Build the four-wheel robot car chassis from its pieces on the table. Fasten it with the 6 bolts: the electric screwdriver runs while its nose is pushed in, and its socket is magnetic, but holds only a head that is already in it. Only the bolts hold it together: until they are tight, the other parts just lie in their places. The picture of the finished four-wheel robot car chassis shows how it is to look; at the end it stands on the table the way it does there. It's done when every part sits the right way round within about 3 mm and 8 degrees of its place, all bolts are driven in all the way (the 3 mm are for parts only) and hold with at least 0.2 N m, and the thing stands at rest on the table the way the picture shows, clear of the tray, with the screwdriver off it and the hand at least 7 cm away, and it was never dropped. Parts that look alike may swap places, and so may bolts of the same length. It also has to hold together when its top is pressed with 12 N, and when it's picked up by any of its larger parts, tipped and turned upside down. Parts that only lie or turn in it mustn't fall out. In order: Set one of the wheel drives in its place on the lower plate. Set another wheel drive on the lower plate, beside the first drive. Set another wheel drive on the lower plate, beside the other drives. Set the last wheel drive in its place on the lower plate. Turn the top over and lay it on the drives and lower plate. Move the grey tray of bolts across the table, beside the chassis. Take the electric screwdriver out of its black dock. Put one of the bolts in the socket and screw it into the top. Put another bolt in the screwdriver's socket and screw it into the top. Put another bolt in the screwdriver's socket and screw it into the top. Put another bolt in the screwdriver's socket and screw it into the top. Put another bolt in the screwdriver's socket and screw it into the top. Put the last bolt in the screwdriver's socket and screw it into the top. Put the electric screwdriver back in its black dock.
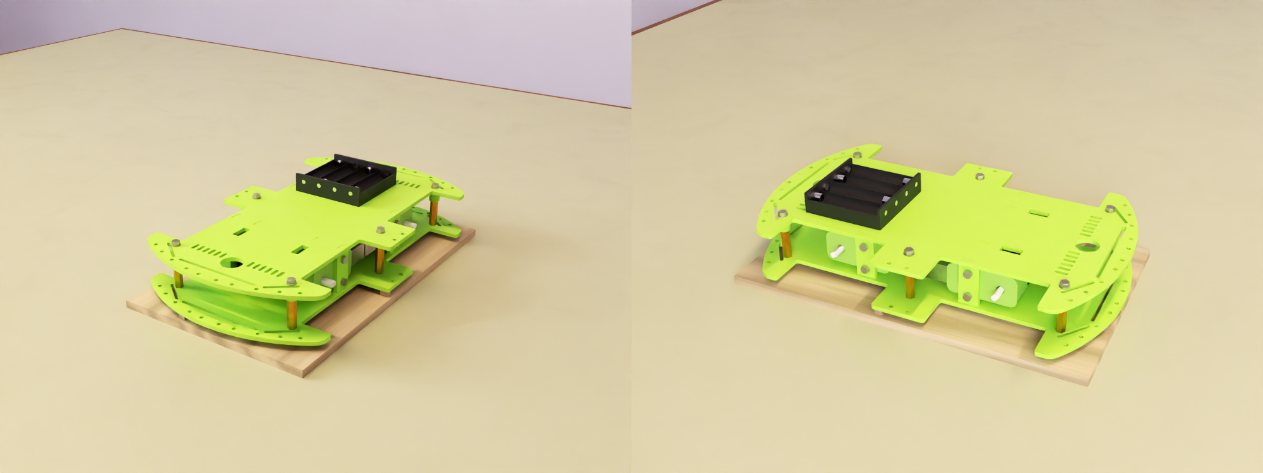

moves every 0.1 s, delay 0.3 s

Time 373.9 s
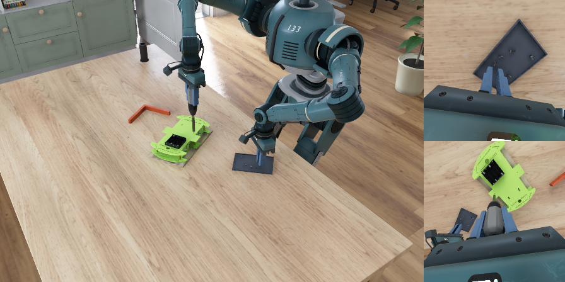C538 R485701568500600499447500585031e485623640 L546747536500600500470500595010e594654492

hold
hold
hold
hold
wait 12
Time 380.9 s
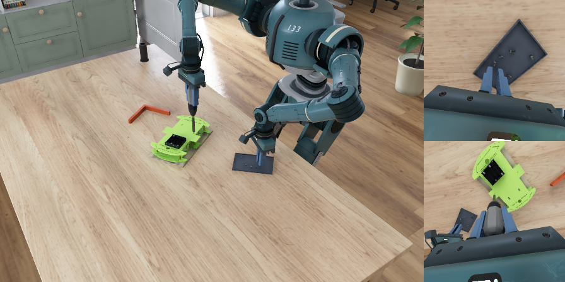C538 R485701568500600499447500585031e485623640 L546747536500600500470500595010e594654492

R500503500 L499508499
R500502500 L499508500
R500503500 L499506500
R500502500 L500503500
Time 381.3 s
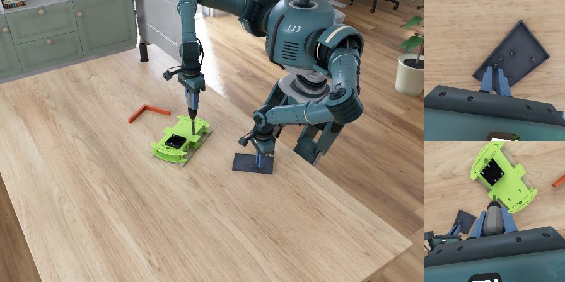C538 R484705568500600499447500585031e484625639 L546749536500600500469500595010e593656492

R500501500 L500502500
hold
hold
L500500500499500500490
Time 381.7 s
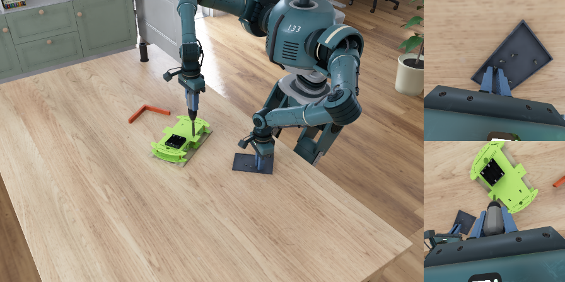C538 R484707568500600499447500585031e484626639 L545751536500600500469500595010e592657492

hold
L500501500500500500500
hold
hold
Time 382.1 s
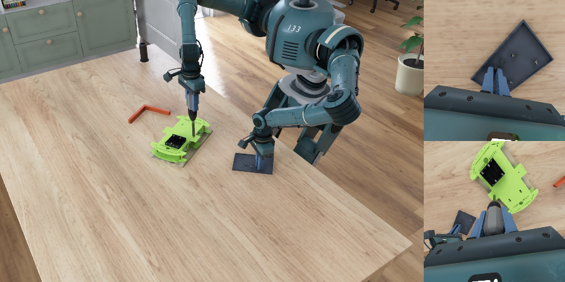C538 R484707568500600499447500585031e484626639 L545752536500600499469501595003e592657492

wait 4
R500499500500500501500
hold
hold
hold
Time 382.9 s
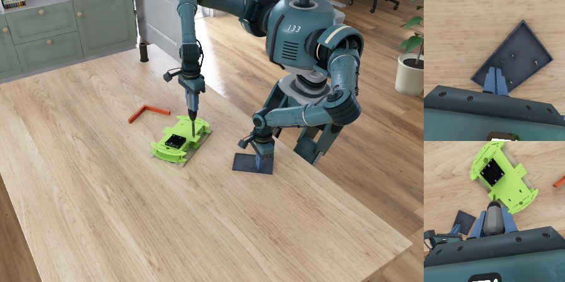C538 R484707569500600499447500585031e484626639 L545752536500600500469500595002e592657492

hold
hold
hold
hold
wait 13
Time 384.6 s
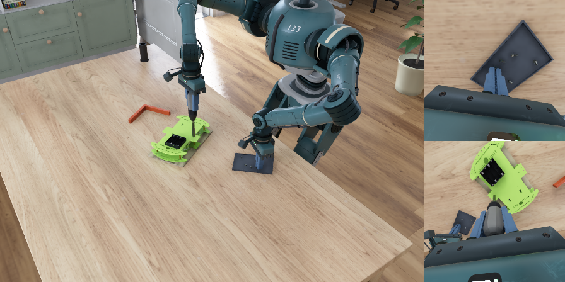C538 R484707569500600499447500585031e484626639 L545752536500600500469500595002e592657492

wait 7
L501500500
R500502500 L501494500
R500505500 L500486499
R500506500 L498473499
R500507500 L497464499501502500500
L487465501503506502500e506481499
R500505500 L474475503506512505500
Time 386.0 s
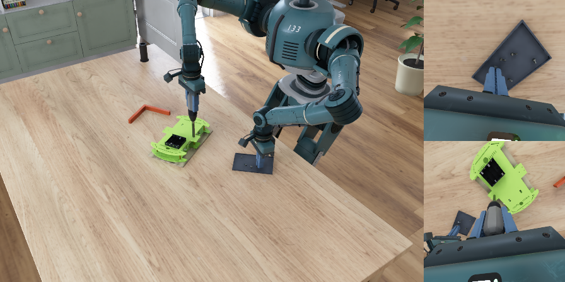C538 R485707568499600499447500585031e484626639 L545749536500600500469500595002e593656492

L459487505509519508500
R499505500 L447495506511524510500
L443499508511526512500
R500505500 L444499508510526514500
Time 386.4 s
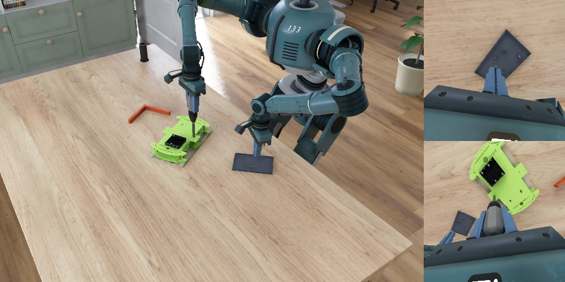C538 R485708568499600500447500585031e484627638 L540735536496600504478495597002e595649491

L445498507509524516500e478513507
R500505500 L445497507508523517500
L443497508507523518500
L443498509506523518500
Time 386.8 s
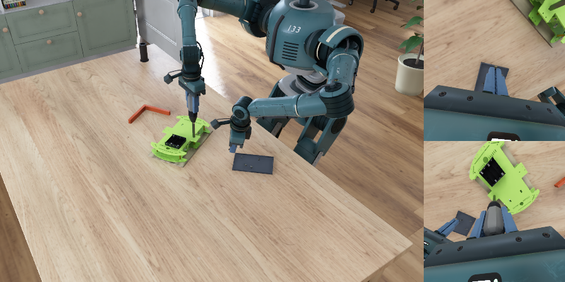C538 R485709568500600500447500585031e484627638 L517734540486596523516479596002e586653494

L445499509505522519500
R500505500 L444499508505521521500
R500506500 L444500508505520522500
L444501508504519522500
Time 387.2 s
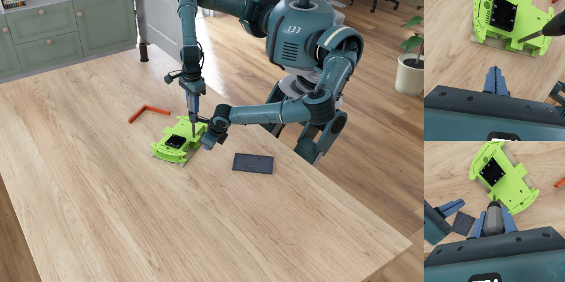C538 R485709568499600500447500585031e484627638 L494732543474588541552478582002e576662499

L458509507502514517500
L474517504501509511500
L488519501500504506500
R500505500 L496517500
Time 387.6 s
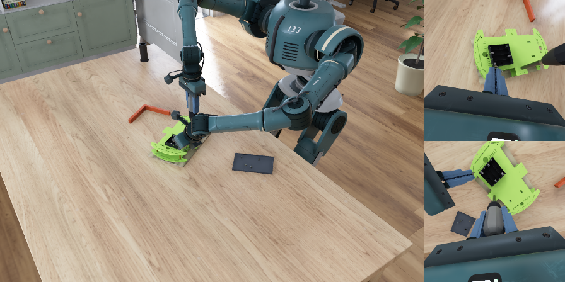C538 R485709568499600500447500585031e484627638 L470732547464574557579492561002e563674510

L499511500500500500500
L500506500
R499505501 L500504500
R499506500
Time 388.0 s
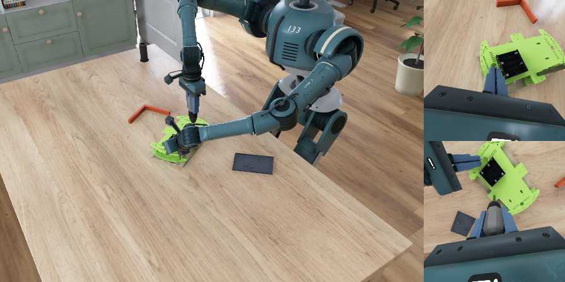C538 R485709568499600500447500585031e484627638 L463738549461569561584501554002e557681519

hold
hold
hold
hold
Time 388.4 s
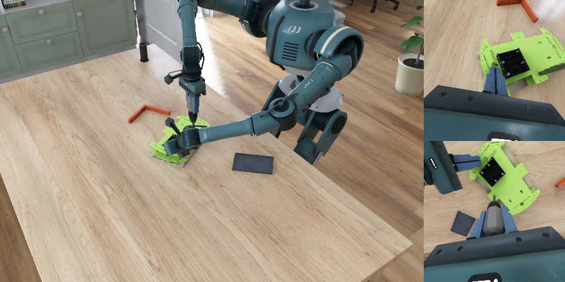C538 R485709569499600499447500585031e483627639 L463739549461569561584500554002e557682519

hold
hold
hold
hold
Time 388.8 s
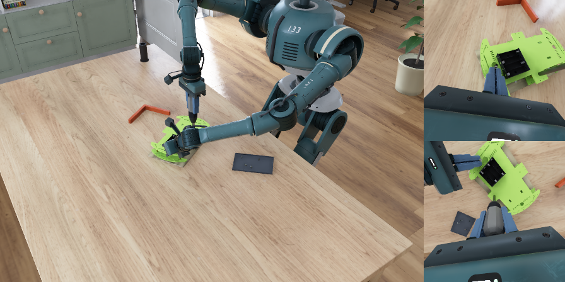C538 R485709568499600500447500585031e484628638 L463739549461569561584500554002e557682519

hold
hold
hold
hold
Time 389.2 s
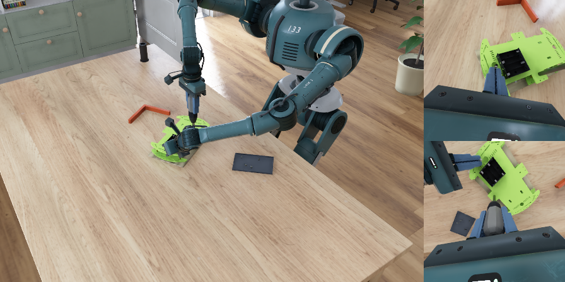C538 R485709568499600500446500584031e484628638 L463739549461569561584500554002e557682519

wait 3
R500503500
R499500500
R499493500
R499485500
R502476500499502500500 L501502500
R506473499497505498500 L501500500
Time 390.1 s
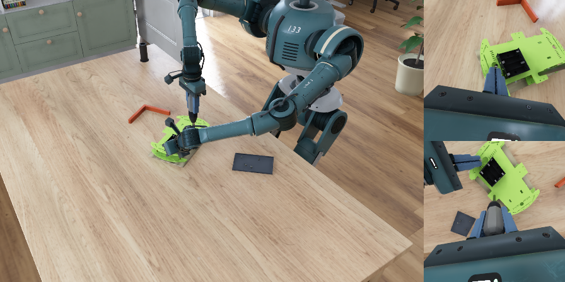C538 R485709568499600500447500585031e484627638 L463739549461569561584500554002e557682519

R511478498494511494500e499488513 L504494500500500500500
R517485497490516491500 L510486500501500501500
R521489495488521489500 L524484498503500502500
R524491494488523486500 L541488498505500503500
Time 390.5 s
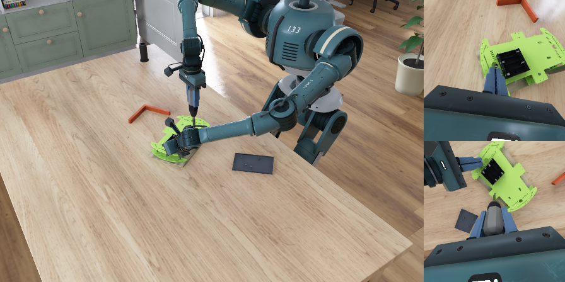C538 R486701568500600497450502586031e484623641 L463739549461569561584500554002e557681519

R524492493488523484500 L552492497507500504500
R523493494489522484500 L554494498507500504500
R521495494491519485500 L554496498507501504500
R518498494493515487500 L553497498507501504500
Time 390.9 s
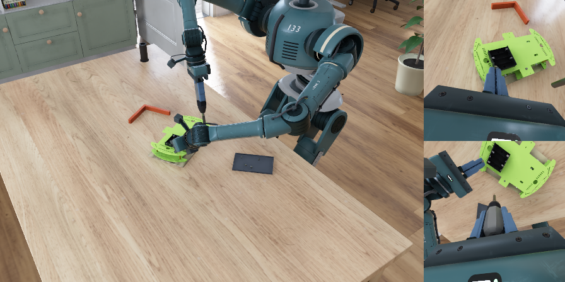C538 R494696566512597479478523595031e482621649 L473734548459566563584501554002e568680508

R513502494496510491500 L552498497507501504500
R507505495498505495500 L549498497507500504500
R504504497 L541499498506500503500e540498495
L528499499504501502500
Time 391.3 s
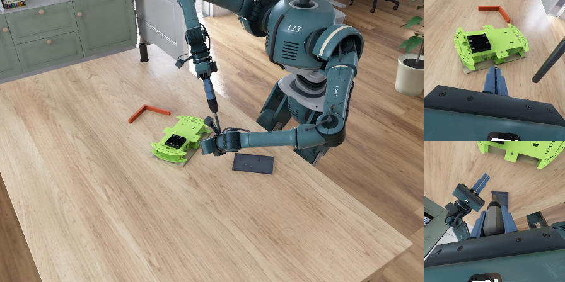C538 R503694563524589461511538592031e480623656 L496732546455557569584501554002e592682497

L515499500502501501500
hold
hold
L500501500
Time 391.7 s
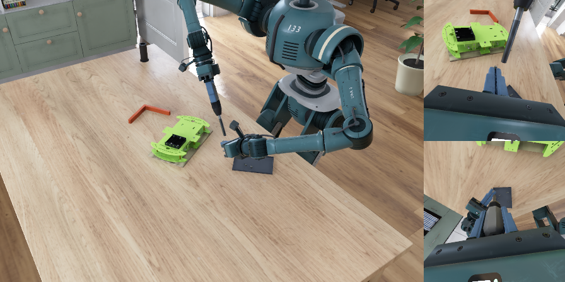C538 R505695561526587458517538591031e480624655 L513731545453549573584500554002e610682495

hold
hold
hold
hold
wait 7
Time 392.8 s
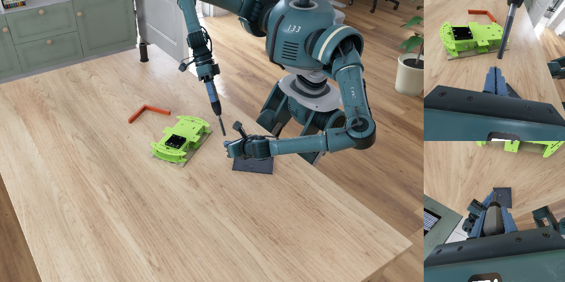C538 R505695562526587458517538591031e480624655 L514731545453549574584500554002e611682495

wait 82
L500498500
L501493502501499499500
L501489503
L500490503501500499500
L498492503
L498494503
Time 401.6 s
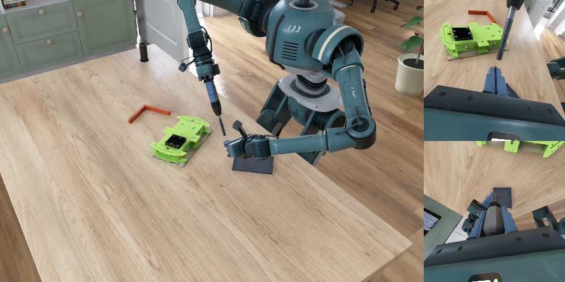C538 R505695562526587458517538591031e480624655 L515730545453549574584499554002e611681494

L498496502
L498497502
L498498503
L498499503
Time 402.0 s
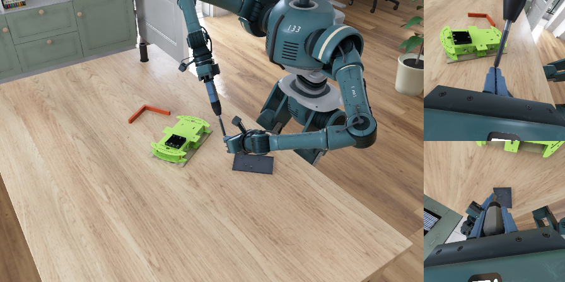C538 R505695562526587458517538591031e480624656 L514727547454549574584498554002e611680494

L498499503499500500500
L499498501494500496500
R501501499499500499500 L500497500489500493500
L501496500487500492500
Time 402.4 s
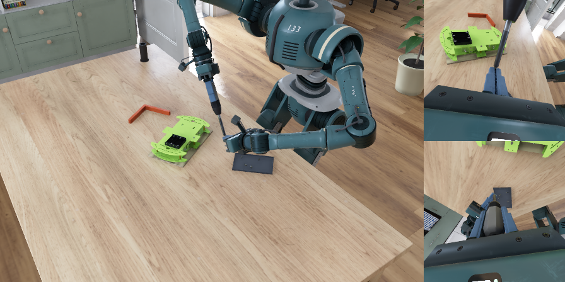C538 R505695562526587458517538591031e480624656 L514727547453549574584498554002e611680494

R501501499498496501500 L500495500489500493500
R501501499494482508500 L500496501494500496500
R501502500490470514500 L500498501498500499500
R501502500488465517500
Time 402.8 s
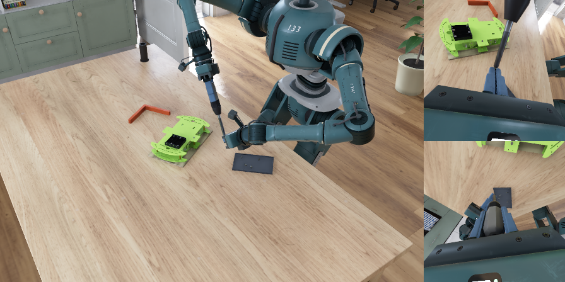C538 R505695562526587458517538591031e480624656 L514726547458562566584498555001e608674492

R500502499488463518500e496510500 L499499501
R500501499488463518500
R501502499488464517500
R501502500488463517500
